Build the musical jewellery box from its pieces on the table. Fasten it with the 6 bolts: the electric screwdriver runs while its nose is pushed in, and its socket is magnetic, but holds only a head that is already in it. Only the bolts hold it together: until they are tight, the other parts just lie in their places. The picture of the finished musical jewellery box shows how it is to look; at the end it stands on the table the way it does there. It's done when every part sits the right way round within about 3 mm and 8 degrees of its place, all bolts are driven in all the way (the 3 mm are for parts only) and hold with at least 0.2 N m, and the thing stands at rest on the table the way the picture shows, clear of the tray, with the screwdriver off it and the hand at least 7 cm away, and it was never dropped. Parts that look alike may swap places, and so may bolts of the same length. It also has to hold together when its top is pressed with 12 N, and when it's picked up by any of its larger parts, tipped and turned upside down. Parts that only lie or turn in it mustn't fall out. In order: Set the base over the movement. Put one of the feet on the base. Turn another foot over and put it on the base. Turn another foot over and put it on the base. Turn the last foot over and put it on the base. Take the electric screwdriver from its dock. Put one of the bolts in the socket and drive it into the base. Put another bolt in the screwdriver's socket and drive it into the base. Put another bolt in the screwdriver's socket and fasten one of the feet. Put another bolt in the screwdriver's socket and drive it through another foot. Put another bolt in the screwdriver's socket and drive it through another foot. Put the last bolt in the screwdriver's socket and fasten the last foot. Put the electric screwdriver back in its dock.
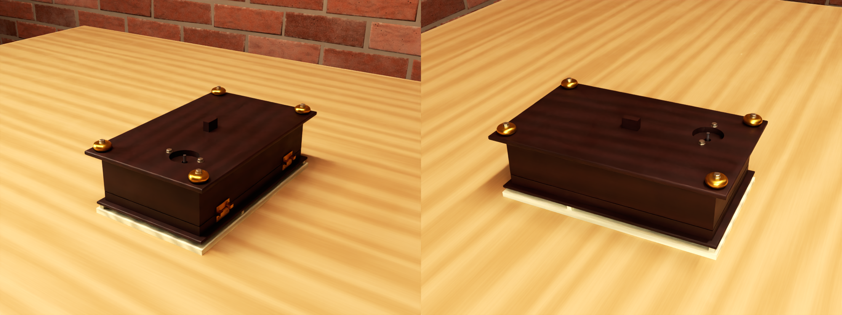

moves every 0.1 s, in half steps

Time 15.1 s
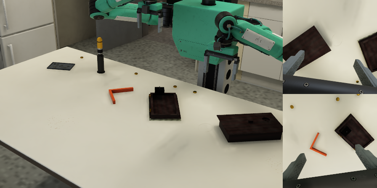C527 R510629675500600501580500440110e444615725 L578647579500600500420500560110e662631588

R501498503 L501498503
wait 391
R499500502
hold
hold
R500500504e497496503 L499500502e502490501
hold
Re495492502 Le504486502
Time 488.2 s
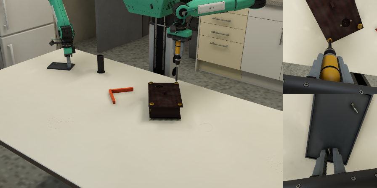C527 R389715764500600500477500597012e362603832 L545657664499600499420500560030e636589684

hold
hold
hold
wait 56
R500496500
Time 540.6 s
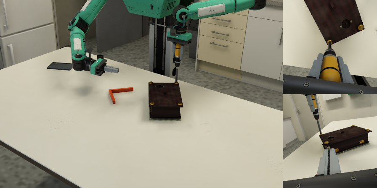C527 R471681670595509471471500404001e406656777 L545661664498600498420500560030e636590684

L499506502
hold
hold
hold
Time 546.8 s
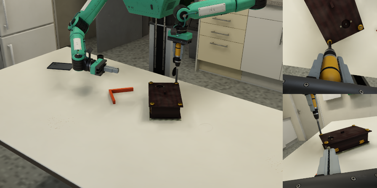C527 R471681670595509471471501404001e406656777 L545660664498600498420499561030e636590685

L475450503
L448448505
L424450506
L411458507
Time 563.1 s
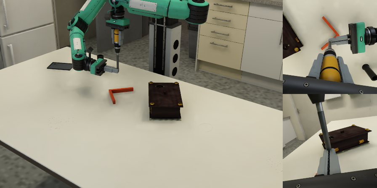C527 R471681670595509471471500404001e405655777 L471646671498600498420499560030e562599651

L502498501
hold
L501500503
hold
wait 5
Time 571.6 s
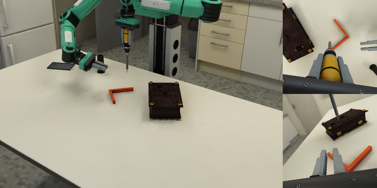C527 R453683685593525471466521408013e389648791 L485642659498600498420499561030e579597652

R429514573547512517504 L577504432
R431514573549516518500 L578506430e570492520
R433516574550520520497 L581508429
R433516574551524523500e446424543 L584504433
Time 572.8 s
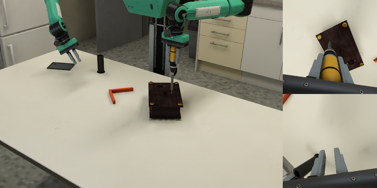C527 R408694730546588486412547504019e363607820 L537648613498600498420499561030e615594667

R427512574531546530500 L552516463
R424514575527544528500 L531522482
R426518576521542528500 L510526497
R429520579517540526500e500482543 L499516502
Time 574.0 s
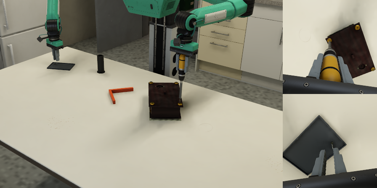C527 R368708773501600500427500568016e364599849 L544654608498600498420500560030e617595668

hold
hold
R501498503
hold
hold
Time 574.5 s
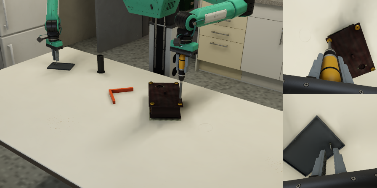C527 R368709774500600500427500568016e364598849 L544654608498600498420500561030e618594668

hold
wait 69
R499502502500494500500 L501498503
R499506502500484500503 L501500503
R499508502499476502500 L501502503
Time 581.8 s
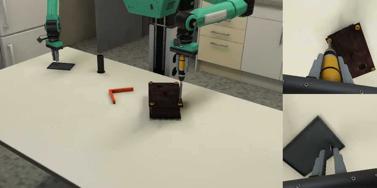C527 R368709774500600501424500565016e364599848 L544654608498600498420500561030e618595668

R501508503499470502496 L502502501
R501512503500474500500 L502502501
R499518502500482500500 L501502503
R499520502 L501504503
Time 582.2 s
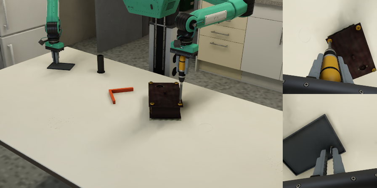C527 R367712774500600500412500548012e364600847 L544656607498600498420500560030e617595668

R500514504498498499500 L501504503
R502510505 L501504503
R501502503500500500500 L501506503
L499508502
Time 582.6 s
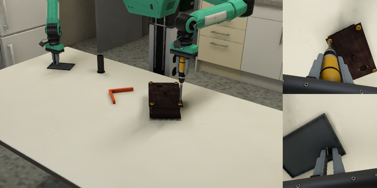C527 R367715774500600500412500547012e364601846 L544657608498600497420500560030e617595668

hold
hold
R500498500500500500488
hold
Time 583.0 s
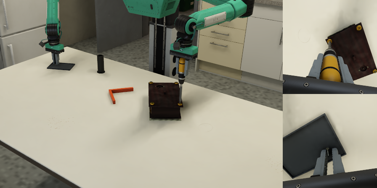C527 R367715774500600500412500547002e364601846 L544658607498600498420500561030e617596668

hold
hold
hold
hold
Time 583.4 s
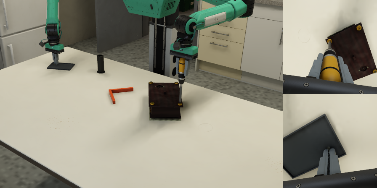C527 R367715774500600500412500547001e364601846 L544658608498600498420500561030e617595668

hold
hold
hold
hold
hold
L501496503
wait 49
L499498502
L499500502
L501500503
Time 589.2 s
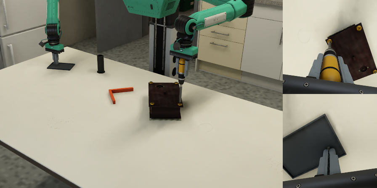C527 R367715774500600500412500547001e364601846 L544658607498600498420500561030e617596668

L503500503
hold
L502498505
hold
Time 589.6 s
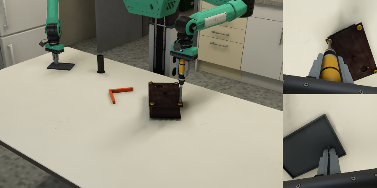C527 R367715774500600500412500547001e364601846 L544659608498600498420500561030e618596668

hold
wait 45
R501498503
R504484502498498499500 L500498500
R505468498499496497500
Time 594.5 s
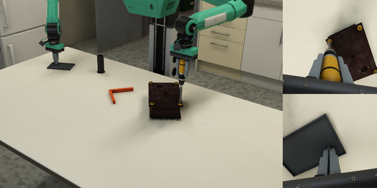C527 R368712774501600500411501546001e364600847 L544659607498600498420500560030e617596668

R520458482499490493500 L499500502
R537456463495484487500 L499502502
R554460442492478482500 L502506501
R563464426491474479500e490498451 L502510501
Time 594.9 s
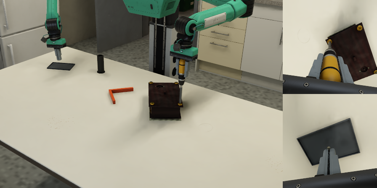C527 R377704764511599496407512534001e363599845 L544660608498600498420500560030e617596668

R572470424488470476500
R576474430485466474500
R577476432481464473500 L501506503
R576478431477462471500
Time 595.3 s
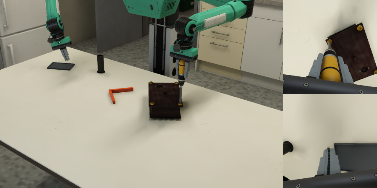C527 R393698748532594490406533506001e362600835 L544660607498600498420500560030e617597668

R575480427473460470500e501524449
R577480421470460468500
R577480421463460468500
R576482425459460468500
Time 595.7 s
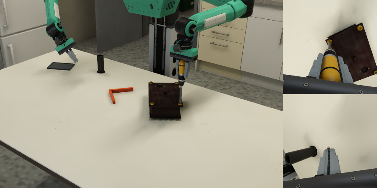C527 R409694731557580483420550468001e363608824 L544660607498600498420500560030e617596668

R575478427456462469500 L502506501
R576476430454466470500
R578476430451468471500
R577478428450472473500e531570450 L501506503
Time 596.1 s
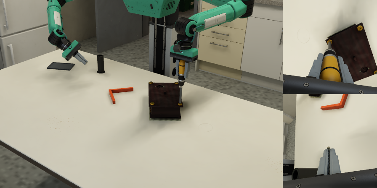C527 R426689715578558476444548432001e368622815 L544660607498600498420500560030e617596668

R575478427450476473500
R573478428452480476500
R573480428454484479500 L499506502
R573482428458486481500
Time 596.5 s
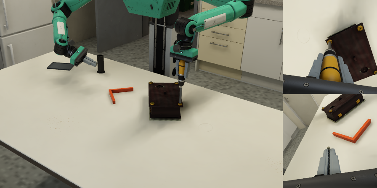C527 R442685698590534473463528411001e377637803 L544660607499600498420500560030e617596668

R573486428460490482500
R573490426464494483500e565552431 L501506503
R576488430467494486500 L501506503
R577486432469496487500
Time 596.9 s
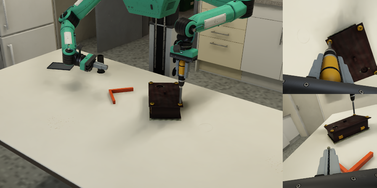C527 R458682682595515472471507405001e391649788 L544661607498600498420500560030e617596668

R573488437478498491500 L501506503
R565490440489500495500
R549492455 L500506504
R534498475
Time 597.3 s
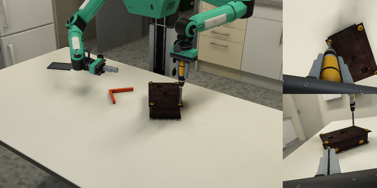C527 R471681670595509471471500404001e403653776 L544661607498600498420500560030e617596668

R517500490
hold
hold
L499506502
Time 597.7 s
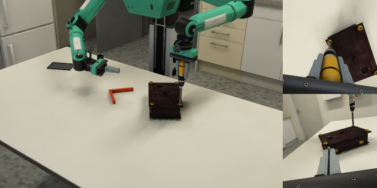C527 R472681669595509471471500404001e405653774 L544661607498600498420500560030e617596668

hold
L499508502
hold
hold
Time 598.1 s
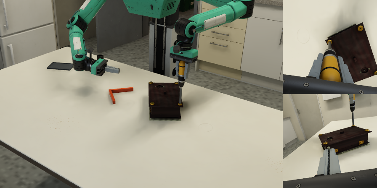C527 R472681669595509471471500404001e405653774 L544661607498600498420500560030e617597668

L501506503
hold
hold
hold
